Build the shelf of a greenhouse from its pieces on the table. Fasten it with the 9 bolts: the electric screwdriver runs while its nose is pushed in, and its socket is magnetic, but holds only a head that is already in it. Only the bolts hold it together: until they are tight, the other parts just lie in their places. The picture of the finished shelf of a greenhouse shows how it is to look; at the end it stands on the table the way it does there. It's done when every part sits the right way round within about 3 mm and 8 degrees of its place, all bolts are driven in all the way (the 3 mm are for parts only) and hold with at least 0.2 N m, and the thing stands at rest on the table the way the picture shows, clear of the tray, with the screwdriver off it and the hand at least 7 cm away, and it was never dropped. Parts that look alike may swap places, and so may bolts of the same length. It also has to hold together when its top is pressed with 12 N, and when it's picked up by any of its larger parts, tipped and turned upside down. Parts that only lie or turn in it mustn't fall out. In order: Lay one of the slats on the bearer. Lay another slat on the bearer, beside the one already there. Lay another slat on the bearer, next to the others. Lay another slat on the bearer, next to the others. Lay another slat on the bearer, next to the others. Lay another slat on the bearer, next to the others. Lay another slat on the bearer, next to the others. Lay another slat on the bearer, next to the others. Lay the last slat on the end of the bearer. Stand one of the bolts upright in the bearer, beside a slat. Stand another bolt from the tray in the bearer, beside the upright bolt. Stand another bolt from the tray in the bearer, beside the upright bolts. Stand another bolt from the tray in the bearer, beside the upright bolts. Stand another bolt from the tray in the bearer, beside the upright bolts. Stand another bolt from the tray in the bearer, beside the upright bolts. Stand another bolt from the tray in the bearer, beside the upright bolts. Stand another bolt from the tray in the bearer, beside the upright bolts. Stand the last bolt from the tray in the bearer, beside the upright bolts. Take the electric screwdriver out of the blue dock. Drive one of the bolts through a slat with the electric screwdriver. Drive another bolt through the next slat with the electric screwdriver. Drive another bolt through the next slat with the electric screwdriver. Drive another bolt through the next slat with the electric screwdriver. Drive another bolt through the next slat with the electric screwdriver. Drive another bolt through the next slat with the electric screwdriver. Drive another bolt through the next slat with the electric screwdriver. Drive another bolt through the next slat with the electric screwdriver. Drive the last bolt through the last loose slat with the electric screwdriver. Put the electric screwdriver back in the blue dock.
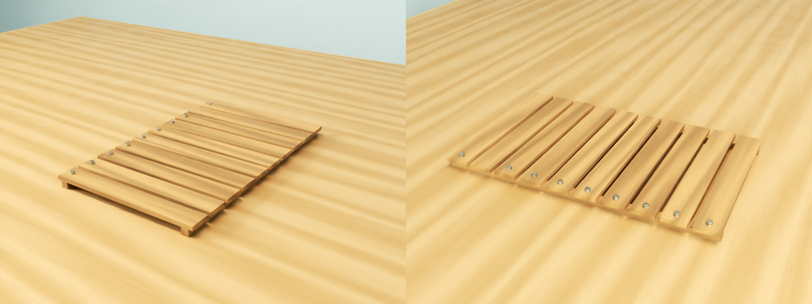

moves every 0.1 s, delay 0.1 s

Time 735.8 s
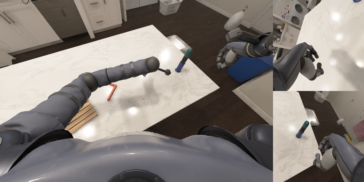C562 R597583329500600500532500595007t518532606i518562608m506544574r490541566l479539560e639547248 L515631355473596506478500403007t517469606i518437608m506457574r490460566l479461559e441592306

R501500498500501500500 B500500412
R501500498 L501500500 B500500412
B500500412
B500500412
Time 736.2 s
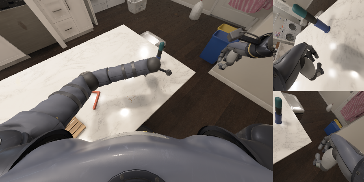C562 R597583328500600500533500594007t518532606i518562608m506544574r490541566l479539560e640546242 L516631355473596507477500403007t517469606i518437608m506457574r490460566l479461559e445591308

R499500500 L499499499 B500500414
R498500501500499500500 L498499500 B500500416
R497499502 L496500500 B500500418
R496499503 L495500500500499500500 B500500420
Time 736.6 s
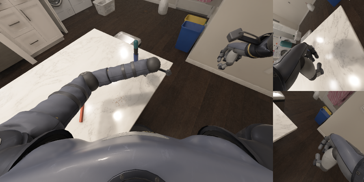C562 R597583329500600500532500595007t518532606i518562608m506544574r490541566l479539560e639547243 L515630355473596507477500403007t517469606i518437608m506457574r490460566l479461559e444591308

R496499503500499500500 L495500500 B500500423
R495500504 L495500501500499500500 B500500426
R495500504500499500500 L493500501500499500500 B500500429
R494500505500498500500 L492500501500498500500 B500500433
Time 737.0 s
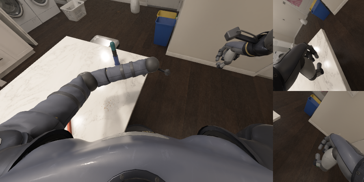C562 R595583330500600500531500595007t518532606i518562608m506544574r490541566l479539560e639548249 L514631355473596506479500402007t517469606i518437608m506457574r490460566l479461559e441592307

R493500505 L491500500 B500500437
R492500506500498500500 L491500500500498500500 B500500442
R492499506 L491500501500498500500 B500500447
R492499507500498499500 L490500501500498500500 B500500451
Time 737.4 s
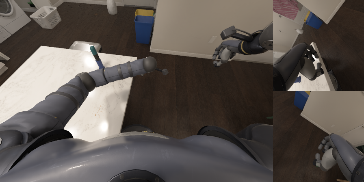C562 R592583332500600500529500596007t518532606i518562608m506544574r490541566l479539560e639549252 L510631355472596506481500402007t517469606i518437608m506457574r490460566l479461559e439592307

R491500507500498499500 L489500501500498500500 B500500456
R490500507500498500500 L489500501500498500500 B500500461
R490500507500498500500 L489500500500497500500 B500500467
R490500508500497500500 L488500500500497500500 B500500472
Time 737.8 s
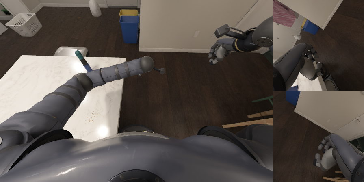C562 R589583335500600500526500597007t518532606i518562608m506544574r490541566l479539560e638551256 L506631356472596505484500401007t517469606i518437608m506457574r490460566l479461559e436592307

R489500508500497500500 L488500500500498500500 B500500478
R489499508500497500500 L487500501500498500500 B500500484
R489499508500497500500 L487500500500497500500 B500500490
R488500508501497500500 L487500500500497500500e490498500 B501500496
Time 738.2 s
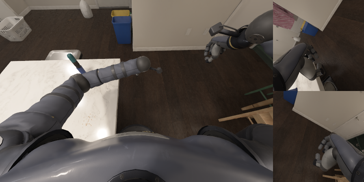C562 R584583339500600500522500598007t518532606i518562608m506544574r490541566l479539560e637553261 L500631356472596504488500401007t517469606i518437608m506457574r490460566l479461559e434593306

R489500507501498500500 L487500500500497500500 B509500499
R491500506500498500500 L489499501 B522500500
R494501507 L494501502499499500500 B534500500
R497503507 L497503504 B536500501
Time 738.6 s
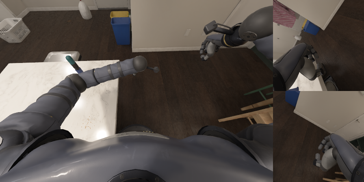C562 R580582342500600501518499598007t518532606i518562608m506544574r490541566l479539560e636555265 L496630356472596504491501400007t517469606i518437608m506457574r490460566l479461559e430593306

B526500501
R499499498 L499499498500499500500 B511500504
R494496495501498500500 L494496493 B501500516
R485496500501496500500e494501516 L484496491501497500500 B499500534
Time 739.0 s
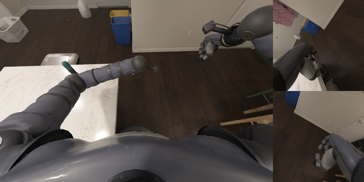C563 R579583341500600499518501598007t518532606i518562608m506544574r490541566l479539560e635555264 L495631354472596501493499400007t517469606i518437608m506457574r490460566l479461559e430592304

R474498512501494500500 L472498496501494499500 B499500548
R471502521500494500500 L469503503500494499500 B500500553
R481503515 L480504503499496500500 B500500546
R500499499500500500500 L500499499500500500500 B500500529
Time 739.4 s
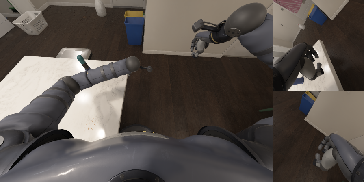C563 R570583347500600500510500599007t518532606i518562608m506544574r490541566l479539560e633557272 L485631354472596500500500400007t517469606i518437608m506457574r490460566l479461559e425593304

R519497485501504500500 L521497497500504500500
R530499481501506500500 L532497499500506501500
R527501486500506500500 L529500502500505501500
R515501493 L516501503500503500500
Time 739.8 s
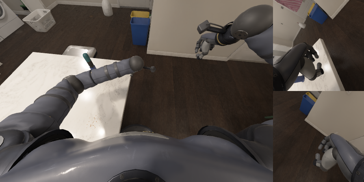C562 R578583343500600501517499599007t518532606i518562608m506544574r490541566l479539560e634556269 L494631355472596502494500400007t517469607i518437608m506457574r490460566l479461559e428594306

R503500497
hold
hold
R501500500 L501500500
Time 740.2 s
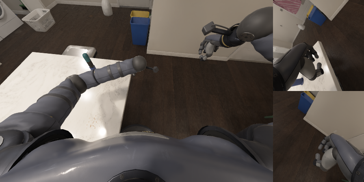C562 R580583342501600500518499598007t518532606i518562608m506544574r490541566l479539560e636555266 L496631356472596502493500400007t517469606i518437608m506457574r490460566l479461559e430594306

hold
hold
hold
hold
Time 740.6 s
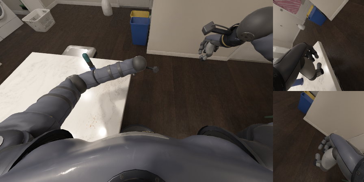C562 R580583342501600500518500598007t518532606i518562608m506544574r490541566l479539560e635555266 L495631356472596502493500400007t517469606i518437608m506457574r490460566l479461559e430594306

hold
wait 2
Lt507496502i499495503m500500502
Lt531482501i498474510m499493526r500502510l500500502
Lt544465492i500444505m496455550r497481544l498497522
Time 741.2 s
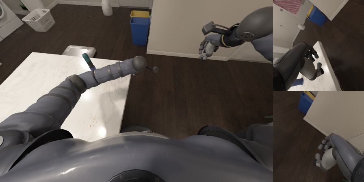C562 R580583342501600500518500598007t518532606i518562608m506544574r490541566l479539560e635555266 L495631356472596502493500400007t519468607i517436609m506457575r490460566l479461559e430594306

Lt539451477i508433489m499410537r493432551l489467544
Lt514447467i508451479m503401500r493400520l484429531
Lt494459472i508477484m499435477r495417487l483426505
Lt488478485i504492492l490454486
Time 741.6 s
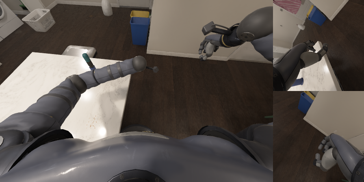C562 R580583342501600500518500598007t518532606i518562608m506544574r490541566l479539560e635555266 L495631356472596502493500400035t569419589i523365605m505373622r484397621l471428604e430594306

Lt492492494m498492493r500489490
Lt495498501r500496496l499493493
Lm500499499l499495494
hold
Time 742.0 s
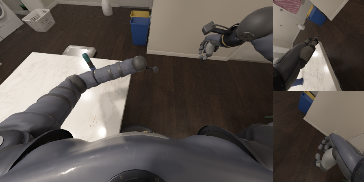C562 R580583342501600500518500598007t518532606i518562608m506544574r490541566l479539560e635555266 L495631356472596502493500400029t557396573i526357597m504346602r482357599l461381589e430594306

Lt499500500
Lt501500500
Lt500500499
hold
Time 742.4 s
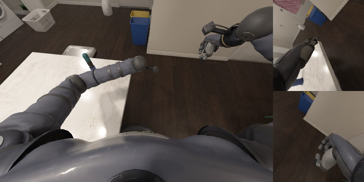C562 R580583342501600500518500598007t518532606i518562608m506544574r490541566l479539560e635555266 L495631356472596502493500400029t556396574i526357597m505347602r482355598l460378585e430594306

hold
hold
Lt500500501
hold
hold
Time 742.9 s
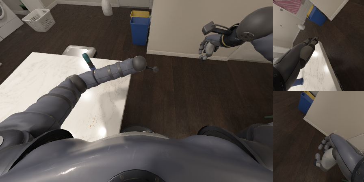C562 R580583342501600500518500598007t518532606i518562608m506544574r490541566l479539560e635555266 L495631356472596502493500400029t556396574i526357597m505347602r482355598l460378585e430594306

hold
Lt501500500
hold
Lt501500500
Lt499500500
hold
Lt499500500
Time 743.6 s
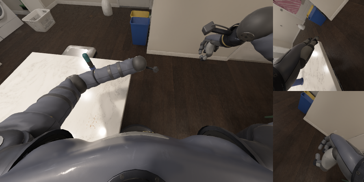C562 R580583342501600500518500598007t518532606i518562608m506544574r490541566l479539560e635555266 L495631356472596502493500400030t556396575i526357597m504347602r482355598l460378585e430594306

hold
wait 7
L496498501
L488495504499498499500
L476490507498497499500
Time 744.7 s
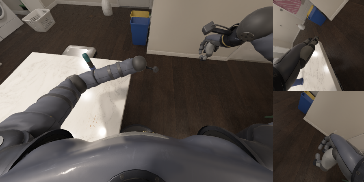C562 R580583342501600500518500598007t518532606i518562608m506544574r490541566l479539560e635555266 L495631356472596502493500400030t555396575i526357597m505347602r482355598l460378585e429593306

L464484510498496498500
L457479511498495497500
L454475509498494497500
L455472507498494497500e467485495
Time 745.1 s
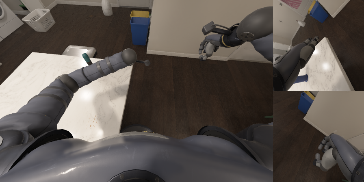C562 R580583342501600500518500598007t518532606i518562608m506544574r490541566l479539560e635555266 L481624359475597498498497400030t555396575i526357597m504347602r482355598l460378585e419591304

L456471506498494497500
L457470503499495497500
L458469499499495497500
L459468496499495496500
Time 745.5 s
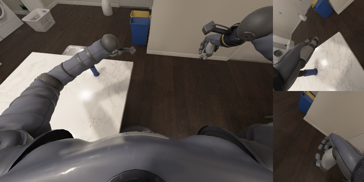C562 R580583342501600500518500598007t518532606i518562608m506544574r490541566l479539560e635555266 L463612361480598494507495400030t555396575i526357597m505347602r482355598l460377585e406585301

L460467494500495496500
L461465492500496496500e471482486
L462464490501496496500
L463464488501496497500
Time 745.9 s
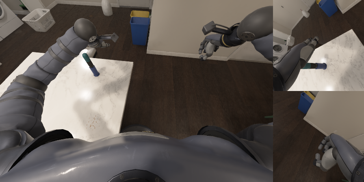C562 R580583342501600500518500598007t518532606i518562608m506544574r490541566l479539560e635555266 L446598359487599493513494401030t555396575i526357597m505347602r482355598l460377585e394579295

L465464485501496497500
L467464482501496496500e473478479
L467465478502497496500e471473473
L469465476502498495500
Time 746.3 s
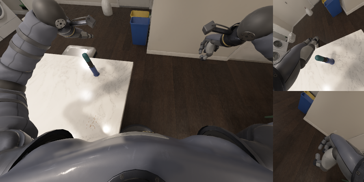C562 R580583342501600500518500598007t518532606i518562608m506544574r490541566l479539560e635555266 L431583353493600494518496402030t555396575i527357597m505347602r482355598l460377585e382571287

L473465474501500493500
L483470482498505487500
L496477497495512478500
L507487513494517472500
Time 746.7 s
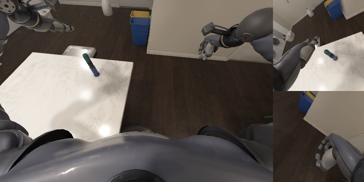C562 R580583342501600500518499598007t518532606i518562608m506544574r490541566l479539560e636555267 L421569343504600496517495401030t555396575i527357597m504347602r482355598l460377585e373564276

L513496526496518469500
L513501531498516467500
L508504531501513466500
L500507531504508465500e514532506
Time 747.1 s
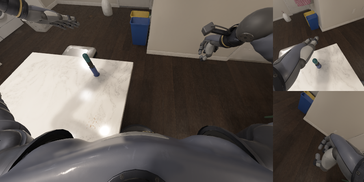C562 R580583342501600500518500598007t518532606i518562608m506544574r490541566l479539560e635555266 L427565351544588484487488402030t555396575i527357597m504347602r482355598l460377585e375569277

L491511531505503464500
L482516531506498465500
L474522530506493466500
L468529526506490469500
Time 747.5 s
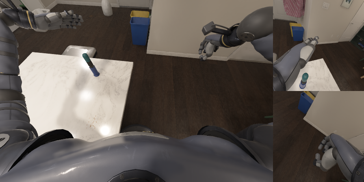C562 R580583342501600500518499598007t518532606i518562608m506544574r490541566l479539560e635555266 L423569366585551487480508402030t555396575i527357597m505347602r482355598l460377585e383586278

L464534521505487472500
L464537516503486477500
L466539510501485480500
L467540506500485483500
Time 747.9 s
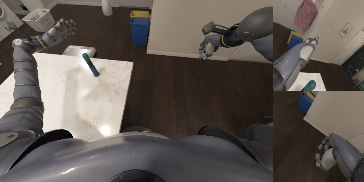C562 R580583342501600500518500598007t518532606i518562608m506544574r490541566l479539560e636555266 L409582375599515507504518402030t555396575i527357597m504347602r482355598l460377585e391599275

L467541502500485485500
L469543500499485487500
L473545497498485488500
L492537495498488491500
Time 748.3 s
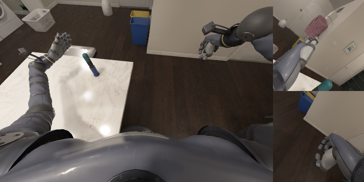C562 R580583342501600500518500598007t518532606i518562608m506544574r490541566l479539560e635555266 L396597377596496526527515405030t555396575i527357597m504347602r482355598l460377585e395606272

L520520494498493495500
L536505494e514521476
L533498494500499499500
L520498496
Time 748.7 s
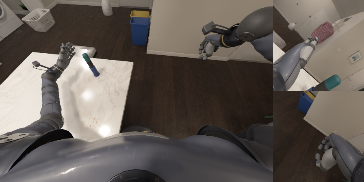C562 R580583342501600500518500598007t518532606i518562608m506544574r490541566l479539560e635555266 L400607375592489538539509408030t555396575i527357597m504347602r482355598l460377585e402615264

hold
L501500500
hold
hold
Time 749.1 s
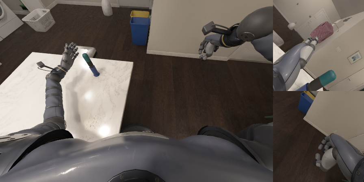C562 R580583342501600500518500598007t518532606i518562608m506544574r490541566l479539560e636555266 L406606374592488538540509409030t555396575i527357597m504347602r482355598l460377585e403617261

hold
hold
hold
L502500499
L509499497
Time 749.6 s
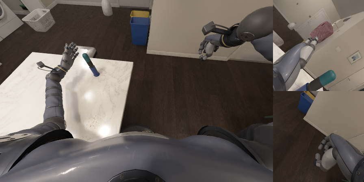C562 R580583342501600500518500598007t518532606i518562608m506544574r490541566l479539560e635555266 L406606374592488538539509409030t555396575i527357597m504347602r482355598l460377585e403617261

L517499495
L528500493
L535500492
L533499493
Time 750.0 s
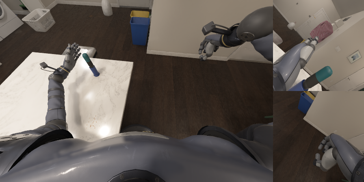C562 R580583342501600500518500598007t518532606i518562608m506544574r490541566l479539560e635555266 L412606372592488538539509409030t555396575i527357597m504347602r482355598l460377585e406620257

L525497495
L519498497e503503494
L515499499
L510499499
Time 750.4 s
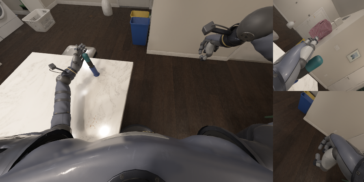C562 R580583342501600500518500598007t518532606i518562608m506544574r490541566l479539560e635555266 L424605370592488538539509409030t555396575i527357597m504347602r482355598l460377585e409623253

L507499499
hold
hold
hold
